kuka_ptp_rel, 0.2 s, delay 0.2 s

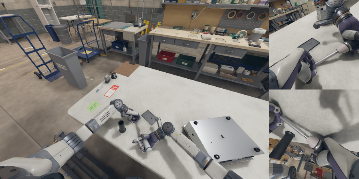R joints 19 25 -51 85 -81 73 -83, 337 44 821, -35 91 22, -26 13 -96, 0, tips 16 41 123, 17 49 125, 6 41 75, -10 39 73, -22 38 70. L joints 26 20 -36 74 69 -68 -36, 496 62 755, -32 -19 -93, -50 87 0, 0, tips 17 -41 105, 19 -54 107, 6 -44 65, -11 -43 57, -22 -41 52. Torso joints 751. Base. Camera 131 12 1466, 71 11 -70, 15 -99 0

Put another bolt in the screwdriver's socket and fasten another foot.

R: PTP_REL {A1 -0.10, A2 0.06, A3 -0.02, A4 0.17, A5 -0.05, A6 -0.08, A7 0.05}
L: PTP_REL {A1 0.11, A2 0.15, A3 0.05, A4 0.45, A5 -0.01, A6 -0.27, A7 0.39}
L: GRIP(0.7)
L: SET_thumb({thumb_x -0.1, thumb_y 5.0, thumb_z 1.8})
L: SET_index({index_x -1.1, index_y -4.7, index_z 0.0})
